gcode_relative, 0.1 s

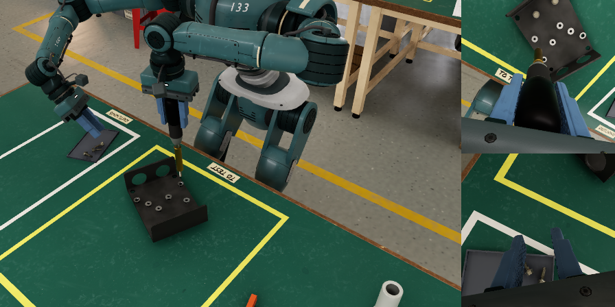R 411 -216 98, -22 56 -80, 79 58 19, 30. L 408 97 271, -1 -1 -100, 33 -94 0, 36. Base. Camera 961 697 867, -59 -47 -65, -61 79 -1

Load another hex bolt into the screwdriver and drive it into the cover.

T1 G91 G1 X-1.3 Y-10.0 Z-2.1 A-4.8 B-2.0 C3.1 S30.0
T2 G91 G1 X-0.4 Y3.6 Z-11.9 A0.0 B0.0 C0.0 S0.0
